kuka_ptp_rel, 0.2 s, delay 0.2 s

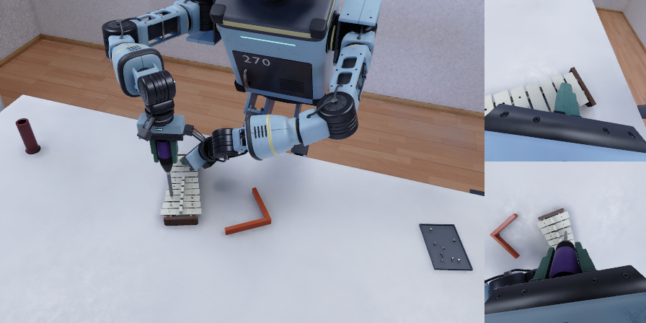R joints 125 25 -90 77 -87 91 -143, 601 -142 188, 4 1 -100, 26 -96 0, 38. L joints 109 6 -105 81 120 -33 128, 452 -170 45, -18 -73 -66, -97 25 0, 0. Torso joints 376. Base. Camera 1372 341 965, -70 -25 -67, -33 94 0

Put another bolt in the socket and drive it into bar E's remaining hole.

R: PTP_REL {A1 -0.15, A2 0.02, A3 -0.05, A4 0.13, A5 -0.11, A6 -0.15, A7 0.10}
R: GRIP(1.5)
